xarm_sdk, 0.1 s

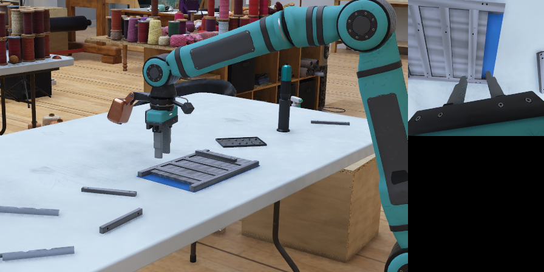R 751 112 70, -1 -1 -100, -24 97 -1, 42. Base. Camera -322 1526 572, 54 -81 -25, -83 -56 2
arm.set_servo_cartesian([750.7, 112.4, 70.2, -179.6, -0.5, -166.4])
arm.set_gripper_position(324)
base.move(0.0, 0.0, 0.0)

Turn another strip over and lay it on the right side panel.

arm.set_servo_cartesian([775.0, 178.7, 66.5, -180.1, -0.6, -161.4])
arm.set_gripper_position(339)
